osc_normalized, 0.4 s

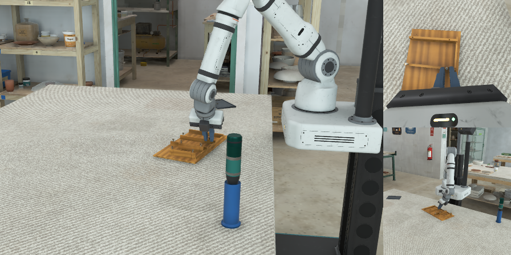R 433 117 795, -6 -50 -86, -99 14 -1, 11. Base. Camera 301 1738 1335, 11 -95 -30, -99 -12 1

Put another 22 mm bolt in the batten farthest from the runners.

[0.001, 0.000, 0.049, 0.000, 0.000, 0.000, 0.80, 0.000, 0.000, 0.000]
